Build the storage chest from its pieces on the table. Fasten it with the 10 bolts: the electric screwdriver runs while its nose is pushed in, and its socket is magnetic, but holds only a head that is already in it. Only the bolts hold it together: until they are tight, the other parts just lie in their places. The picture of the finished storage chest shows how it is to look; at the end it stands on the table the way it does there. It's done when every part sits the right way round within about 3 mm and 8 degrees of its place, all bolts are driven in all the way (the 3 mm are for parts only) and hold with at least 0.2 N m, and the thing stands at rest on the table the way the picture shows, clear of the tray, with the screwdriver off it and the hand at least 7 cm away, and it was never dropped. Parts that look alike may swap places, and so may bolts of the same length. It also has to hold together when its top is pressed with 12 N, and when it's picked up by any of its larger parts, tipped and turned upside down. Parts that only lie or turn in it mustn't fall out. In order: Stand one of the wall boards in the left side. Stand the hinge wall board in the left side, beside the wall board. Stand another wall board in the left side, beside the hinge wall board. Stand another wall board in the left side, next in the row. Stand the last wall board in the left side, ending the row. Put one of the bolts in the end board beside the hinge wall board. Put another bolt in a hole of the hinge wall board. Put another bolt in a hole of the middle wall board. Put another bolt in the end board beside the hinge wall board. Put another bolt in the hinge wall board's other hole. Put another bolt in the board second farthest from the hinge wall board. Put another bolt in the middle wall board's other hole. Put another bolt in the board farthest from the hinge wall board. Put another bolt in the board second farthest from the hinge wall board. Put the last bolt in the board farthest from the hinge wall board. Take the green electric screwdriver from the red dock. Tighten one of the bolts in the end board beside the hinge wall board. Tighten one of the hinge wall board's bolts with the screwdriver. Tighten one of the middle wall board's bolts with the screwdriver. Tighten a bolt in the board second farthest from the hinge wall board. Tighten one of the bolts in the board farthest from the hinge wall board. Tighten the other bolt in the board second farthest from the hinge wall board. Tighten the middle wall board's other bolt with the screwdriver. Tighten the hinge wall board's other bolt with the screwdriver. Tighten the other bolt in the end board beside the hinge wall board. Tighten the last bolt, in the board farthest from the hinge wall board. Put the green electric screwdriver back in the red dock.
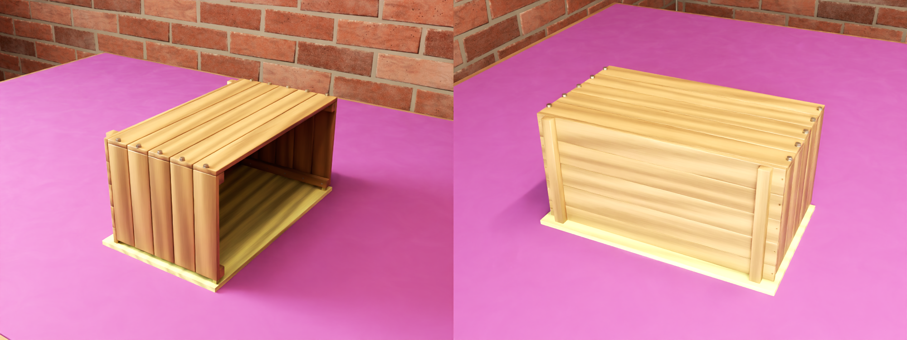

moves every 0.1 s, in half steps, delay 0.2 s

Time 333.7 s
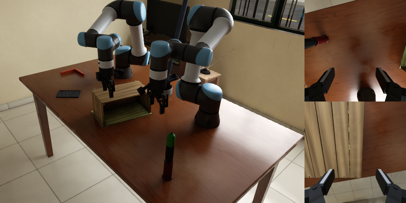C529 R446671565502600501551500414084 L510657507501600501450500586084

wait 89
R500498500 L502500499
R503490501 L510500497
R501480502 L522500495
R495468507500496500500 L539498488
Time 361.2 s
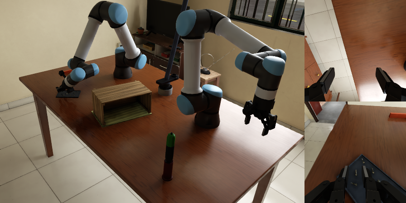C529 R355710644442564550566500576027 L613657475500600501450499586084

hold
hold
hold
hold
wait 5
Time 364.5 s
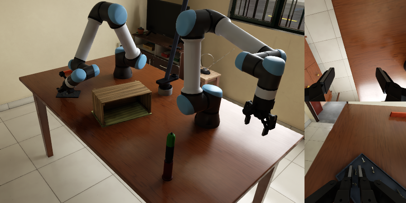C529 R355712644442564550565499576011 L613657475500600501450499586084

R500508500
R500508500
R500508500
R501506502
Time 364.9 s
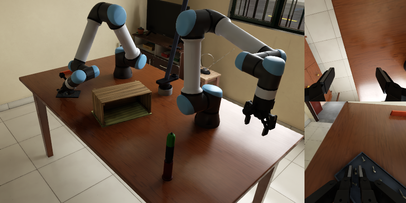C529 R355714644442564550565499576011 L613657475500600501450499586084

R501504502
R498504501
R500500500
hold
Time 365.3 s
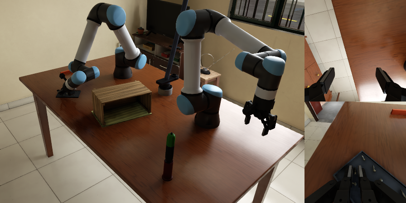C529 R355715644442564550565499576011 L613657475500600501450499586084

hold
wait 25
R498500501
hold
R496502502498500501500
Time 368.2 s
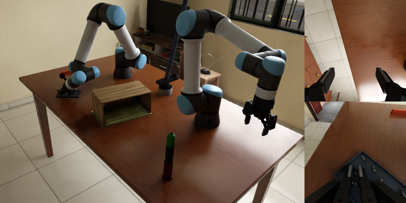C529 R355715644442564550565499576011 L613657475500600501450499586084

hold
R501502502
hold
hold
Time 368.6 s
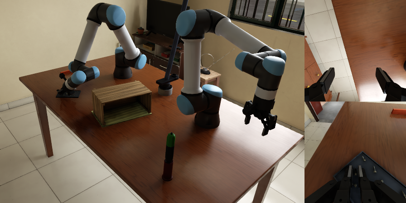C529 R355715644442564550565500576011 L613657475500600501450499586084

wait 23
R500502500499500498496
hold
hold
hold
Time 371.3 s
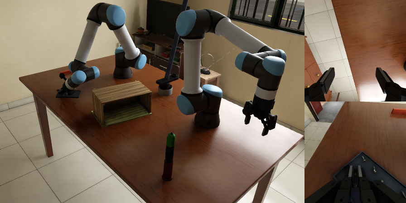C529 R355715644442565550565500576006 L613657475500600501450499586084

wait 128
R501494502
R501484502
R504468498501500497500
R508456493502498495500
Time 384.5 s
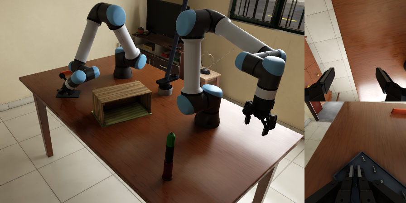C529 R355714645442565550565500576006 L613657475500600501450499586084

R521454480500490487500
R535462465498484476500
R547464452495478466500
R556462444496474459500
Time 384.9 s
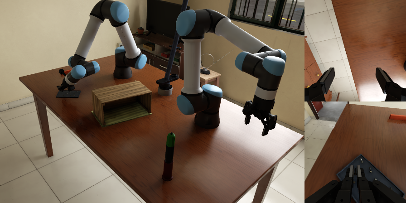C529 R359705641444569547560495579006 L613657475500600501450499586084

R565460439496470455500
R565460439495470453500
R566460437495470453500
R565462435495470453500
